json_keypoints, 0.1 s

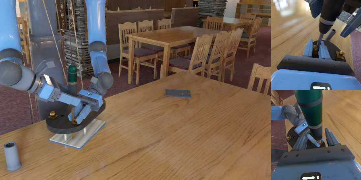R 526 -108 212, 8 85 -52, 99 -15 -9, 62. L 524 -105 125, 46 -81 -36, -84 -53 12, 24. Base. Camera 1291 -403 573, -74 55 -38, 58 81 3
{"right": {"points": [516.3, -210.0, 274.5, 485.8, -102.1, 215.5, 566.2, -114.0, 208.5]}, "left": {"points": [469.3, -7.3, 168.8, 505.9, -116.3, 127.9, 543.0, -92.8, 122.5]}, "base": [0.0, 0.0, 0.000]}

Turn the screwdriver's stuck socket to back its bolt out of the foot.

{"right": {"points": [515.5, -210.1, 274.6, 485.0, -102.2, 215.5, 565.4, -114.1, 208.6]}, "left": {"points": [468.0, -6.9, 169.7, 515.5, -109.2, 127.7, 532.1, -98.4, 124.8]}}
